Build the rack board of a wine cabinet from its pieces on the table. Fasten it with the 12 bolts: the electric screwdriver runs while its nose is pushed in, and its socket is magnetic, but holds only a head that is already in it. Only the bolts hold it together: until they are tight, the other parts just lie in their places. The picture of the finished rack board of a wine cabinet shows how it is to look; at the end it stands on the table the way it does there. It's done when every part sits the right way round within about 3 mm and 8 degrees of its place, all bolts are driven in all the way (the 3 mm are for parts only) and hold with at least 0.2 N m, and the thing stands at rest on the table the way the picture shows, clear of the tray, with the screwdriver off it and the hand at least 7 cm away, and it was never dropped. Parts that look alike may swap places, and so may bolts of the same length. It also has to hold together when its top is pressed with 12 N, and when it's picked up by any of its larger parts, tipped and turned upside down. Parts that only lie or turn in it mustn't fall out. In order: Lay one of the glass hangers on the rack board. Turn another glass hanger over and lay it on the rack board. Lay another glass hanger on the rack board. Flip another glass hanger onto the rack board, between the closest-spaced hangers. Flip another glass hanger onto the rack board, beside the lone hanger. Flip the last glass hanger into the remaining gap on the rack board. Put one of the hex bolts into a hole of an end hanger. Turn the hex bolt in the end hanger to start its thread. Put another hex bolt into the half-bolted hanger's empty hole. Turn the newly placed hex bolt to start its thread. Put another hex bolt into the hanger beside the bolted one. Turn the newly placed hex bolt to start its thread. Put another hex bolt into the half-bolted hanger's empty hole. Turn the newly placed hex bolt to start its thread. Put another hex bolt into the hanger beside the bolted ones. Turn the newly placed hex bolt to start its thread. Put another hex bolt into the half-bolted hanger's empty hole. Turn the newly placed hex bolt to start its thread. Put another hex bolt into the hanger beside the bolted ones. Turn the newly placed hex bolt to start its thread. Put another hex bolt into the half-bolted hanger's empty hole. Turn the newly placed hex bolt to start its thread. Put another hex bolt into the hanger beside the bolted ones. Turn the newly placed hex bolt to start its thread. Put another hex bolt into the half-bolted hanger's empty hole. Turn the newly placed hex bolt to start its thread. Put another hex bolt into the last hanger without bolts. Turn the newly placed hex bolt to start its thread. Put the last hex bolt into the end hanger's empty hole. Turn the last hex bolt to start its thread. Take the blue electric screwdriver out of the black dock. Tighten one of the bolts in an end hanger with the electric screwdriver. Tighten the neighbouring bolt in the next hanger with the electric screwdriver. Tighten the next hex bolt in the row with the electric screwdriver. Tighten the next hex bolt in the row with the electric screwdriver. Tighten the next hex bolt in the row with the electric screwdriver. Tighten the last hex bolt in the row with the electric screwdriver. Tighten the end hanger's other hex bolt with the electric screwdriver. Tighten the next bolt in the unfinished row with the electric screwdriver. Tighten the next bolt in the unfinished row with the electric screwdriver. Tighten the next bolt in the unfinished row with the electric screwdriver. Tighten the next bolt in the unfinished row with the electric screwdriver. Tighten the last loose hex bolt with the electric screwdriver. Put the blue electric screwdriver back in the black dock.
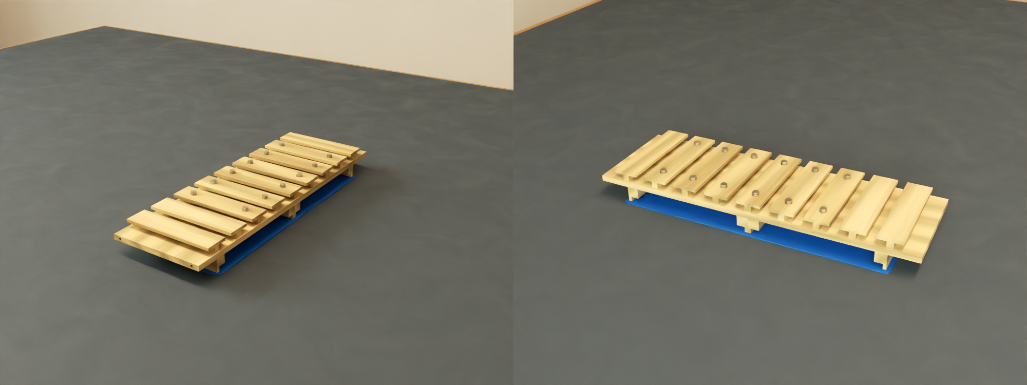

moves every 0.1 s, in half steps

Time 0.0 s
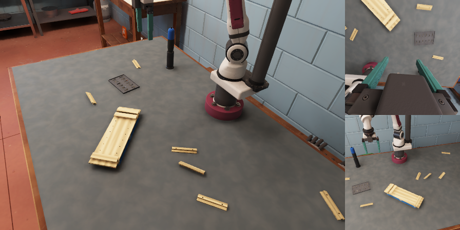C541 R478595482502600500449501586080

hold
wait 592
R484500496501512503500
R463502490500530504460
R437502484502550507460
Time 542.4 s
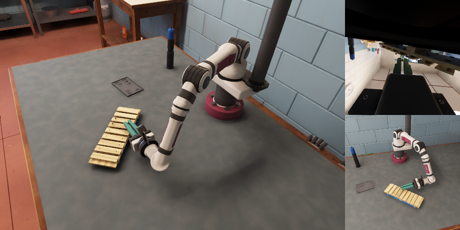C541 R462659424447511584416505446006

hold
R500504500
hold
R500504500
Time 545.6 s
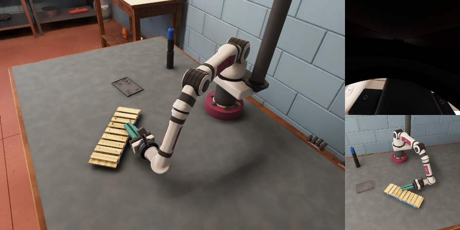C541 R462661423447510584416505446006

R500500500499500497506
hold
hold
hold
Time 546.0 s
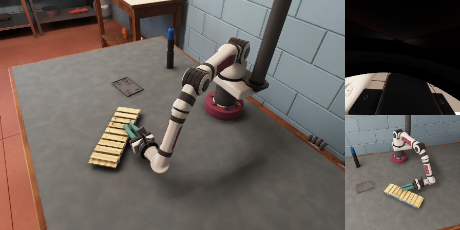C541 R462661423447511584416506446012

R500496500494500498500
R500492500484502492500
R500490500472502483500
R501494498464502477500
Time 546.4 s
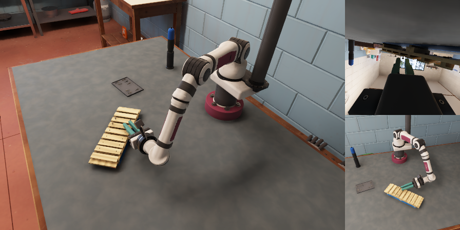C541 R462660423449527582416505446012

R503498499454502474500
R503502499449504470506
R501502498448504469500
R499504497448502469500
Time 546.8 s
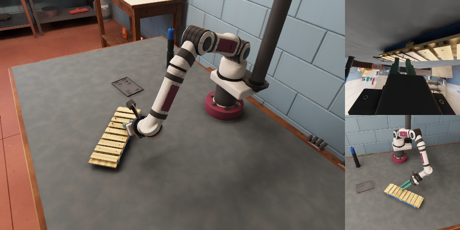C541 R463660423459562567416503446018

R501504498446502468500
R501504498446502467500
R501504498448502467500
R501504498448502469500
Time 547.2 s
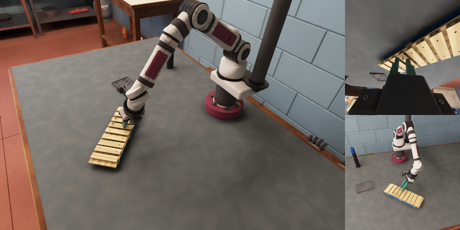C541 R463662423478589539416503445018

R501502498449504470500
R499502497453504471500
R499502497458502475500
R501502498465502480500
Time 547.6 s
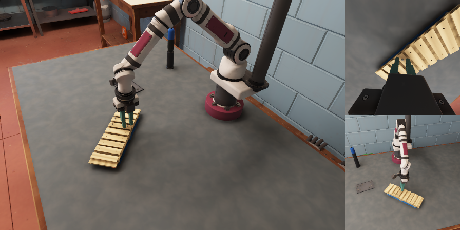C541 R463662422496600509415501447018

R500502500477500487500
hold
hold
hold
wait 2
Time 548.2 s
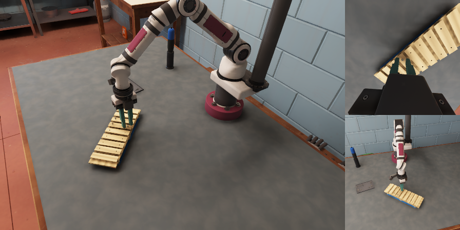C541 R463662422500600502416501446018

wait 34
R503500499
R503502497500500500482
hold
hold
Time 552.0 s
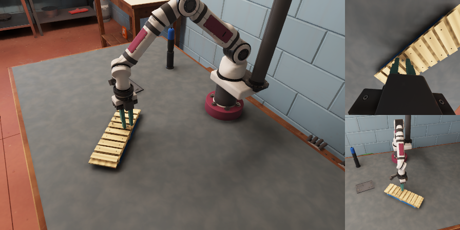C541 R464662422500600502416501446014

hold
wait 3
R500502500
R500504500500504500500
R499504502500526500500
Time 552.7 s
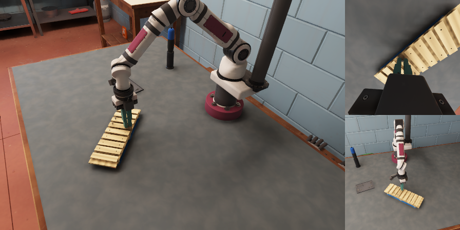C541 R463662422500600502415501447006

R499504502500552500500
R499506502500580500500
R501506503500602500500
R501506503502612501500
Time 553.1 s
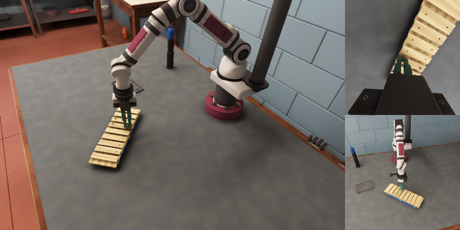C541 R463662422501600501400501495006

R501506503503616499500
R503506503501616498500
R503506503501616498500
R503506503501616498500
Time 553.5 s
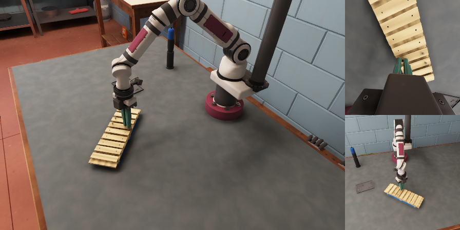C541 R463662422500600500428500569006

R504506501501616498500
R504506501501616498500
R504506501499616497500
R504506500499616497500
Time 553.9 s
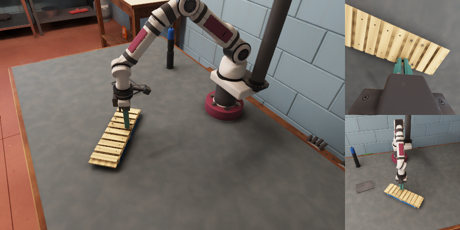C541 R463662423500600500501500600006

R506506500499616497500
R506506500499616497500
R505506498498614499500
R505508498499600497500
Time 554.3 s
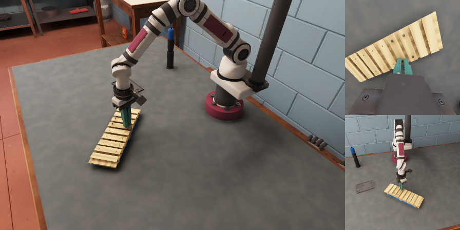C541 R463662423499600499573501568006

R505508498499580497515
R503506497496548499510
hold
R501500498498484499500
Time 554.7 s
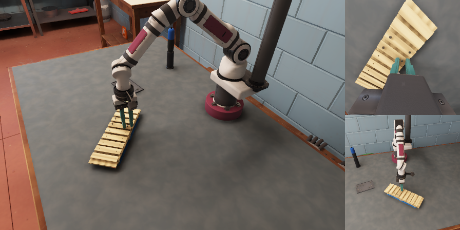C541 R464663423499600499593501537016

R501498498500456500500
R500500500500432500500
R499500502500414500500
R499500502500406500500
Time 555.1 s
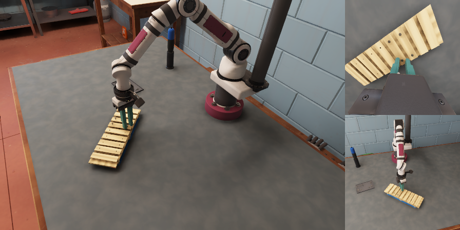C541 R464663423500600499569501573016

R500498500500404500500
R500500500500404500500
R500500500500404500500
R500500500500404500500
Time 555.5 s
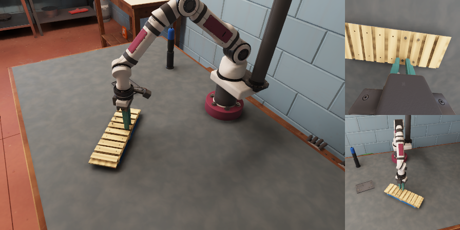C541 R463663423501600499508501600016

R501500498500406500500
R498500499502418501500
R500500500502434501500
R500498500500462500500
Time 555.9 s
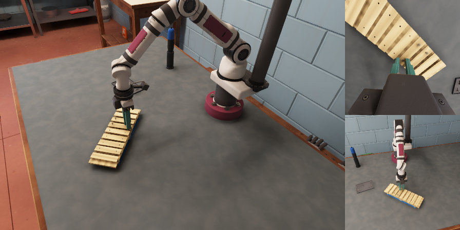C541 R463663423501600500451500587016

R500496500500484500484
hold
hold
hold
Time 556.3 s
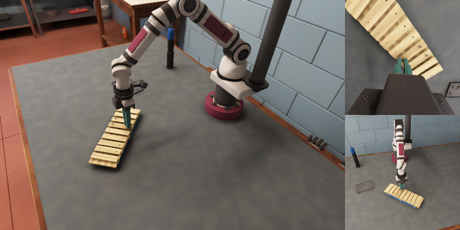C541 R463662423501600500445501584006

hold
R500502500
R500502500500504500500
R500502500500526500500
R500502500500552500500
R500504500500580500500
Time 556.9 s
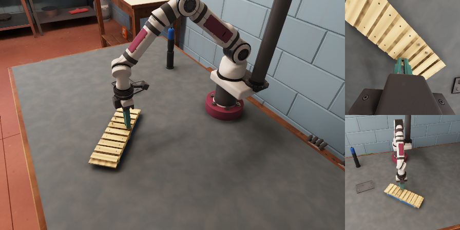C541 R463663423501600500461500592006

R500504500500602500500
R500504500500612500500
R500504500498616499500
R500504500498616499500
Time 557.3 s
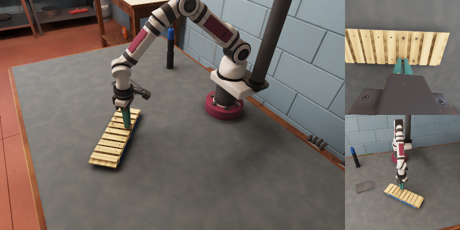C541 R463663423501600499535501594006

R502504501500616500500
R502504501500614500500
R502504501500614500500
R502506501499616497500
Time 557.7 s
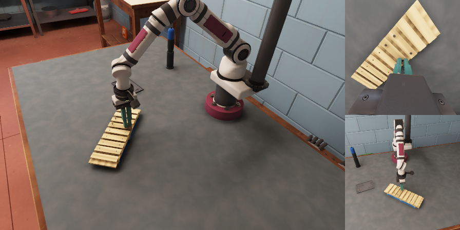C541 R464663423499600499592501540006

R502506501498616499500
R503506499500616500500
R501506498500616500500
R501506498498616499500
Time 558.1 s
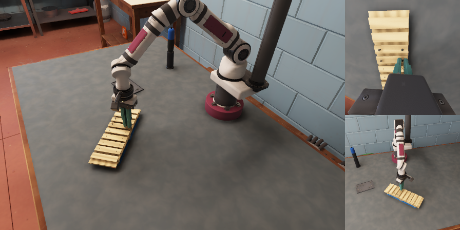C541 R464663423498600500592502461006

R502506501498614499500
R502506501500598500500
R502506501500580500515
R503506499500548500510
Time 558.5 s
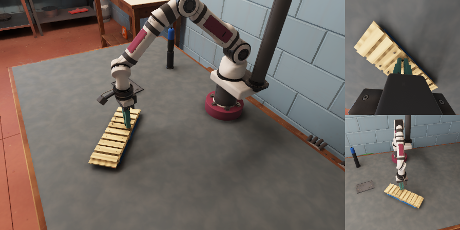C541 R464663422498600501545501411006

R503504499500520500500
hold
hold
hold
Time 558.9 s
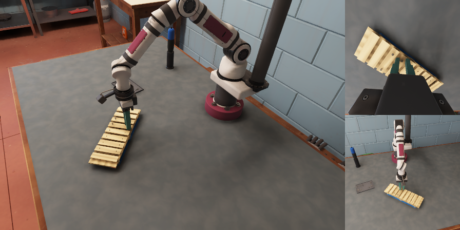C541 R464663422498600501537501407016

hold
hold
hold
hold
